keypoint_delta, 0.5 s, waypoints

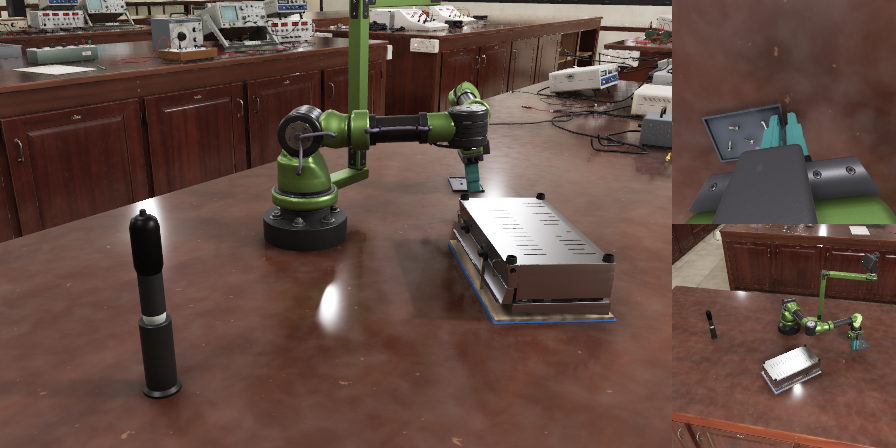R 339 462 1487, 17 98 0, -5 0 -100, 12. Camera 479, 0 35 94, 100 0 0

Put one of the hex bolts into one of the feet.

R525426555
